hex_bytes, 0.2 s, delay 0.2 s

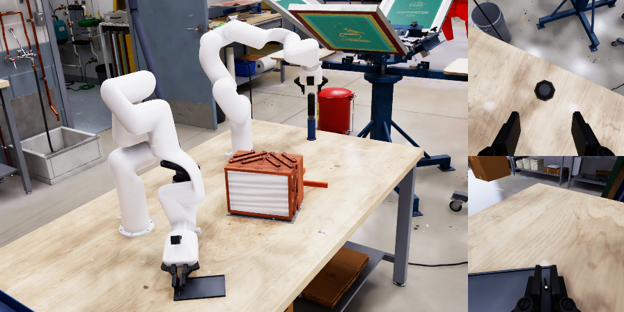R -216 870 1161, -4 47 -88, -100 1 5, 10. L 322 637 2252, 9 87 49, 98 0 -18, 62. Camera 907, -3 39 92, 100 7 0

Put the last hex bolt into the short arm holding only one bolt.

7EC80780E7ED80480DE2B8018008008008008004C7
